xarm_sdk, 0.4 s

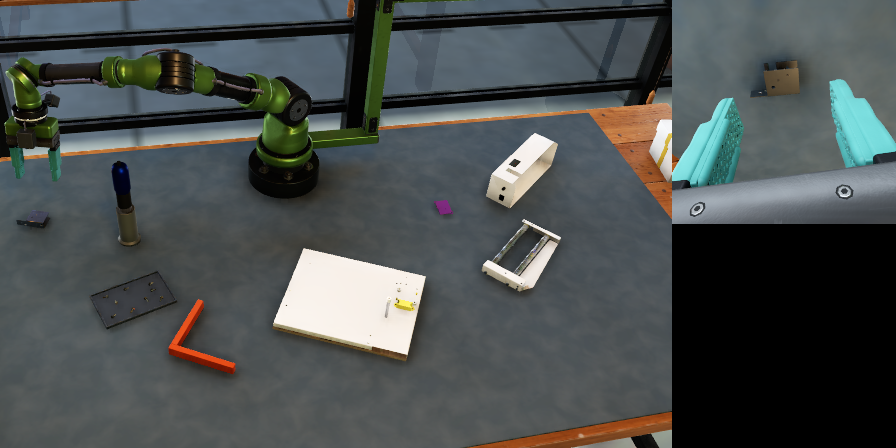R 44 -545 110, 19 -5 -98, 26 96 0, 66. Camera 1477 -307 1243, -70 21 -68, 23 97 7
arm.set_servo_cartesian([43.8, -544.6, 110.3, -179.9, 11.1, 164.6])
arm.set_gripper_position(599)

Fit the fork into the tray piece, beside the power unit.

arm.set_servo_cartesian([41.8, -547.8, 106.7, -179.7, 11.3, 164.6])
